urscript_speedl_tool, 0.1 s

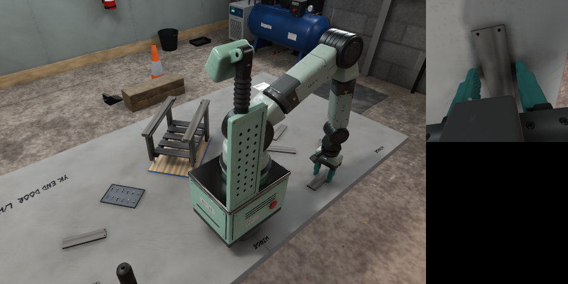R 439 865 875, 0 100 0, 67 0 -74, 50. Camera 1644, -1 61 79, 100 2 0

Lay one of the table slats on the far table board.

speedl(in_tool([0.005, -0.002, 0.015, 0.00, 0.00, 0.00]), a=5)
rq_move(119)
